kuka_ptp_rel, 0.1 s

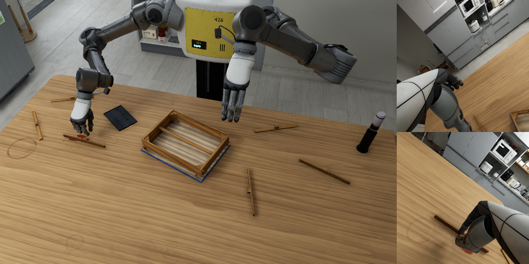R joints 3 65 -18 124 34 -66 48, 538 -434 811, 0 0 -100, 100 -7 0, 1, tips 16 37 134, 18 61 136, 6 47 80, -11 44 72. L joints 79 59 -41 121 71 -104 71, 618 182 1180, 0 0 -100, -100 0 0, 104, tips 9 10 133, 25 -112 135, 7 -113 135, -11 -113 131. Torso joints 668. Base. Camera 1333 275 1816, -66 -18 -73, -26 97 -1

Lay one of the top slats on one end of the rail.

R: PTP_REL {A1 -0.23, A2 -0.67, A3 -0.46, A4 -0.66, A5 -0.83, A6 0.58, A7 -0.22}
R: GRIP(0.0)
R: SET_thumb({thumb_x 1.2, thumb_y 4.4, thumb_z -1.0})
R: SET_index({index_x 1.0, index_y -4.0, index_z -1.0})
R: SET_middle({middle_x -0.5, middle_y 0.2, middle_z -1.8})
R: SET_ring({ring_x 0.0, ring_y -0.2, ring_z -1.8})
